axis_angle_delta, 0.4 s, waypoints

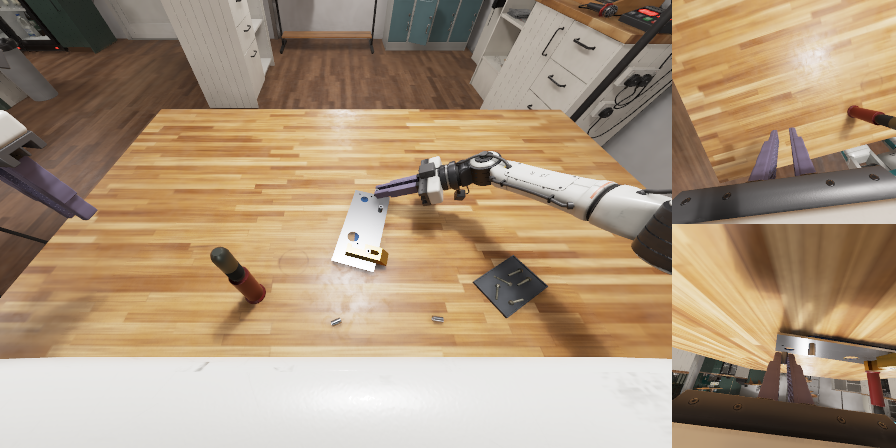R 596 -129 48, 22 82 -53, -96 26 0, 12. L 381 442 232, 0 0 -100, -14 -99 0, 20. Base. Head 0 55. Camera 142 0 530, 57 0 -82, 0 -100 0

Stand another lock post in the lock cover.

right position: 0.7 1.2 -0.9; rotation: 0.78 -0.31 -0.54 3.2; gripper: 0.1
left position: 0.0 0.0 0.0
base: 0.0 0.0 0.0
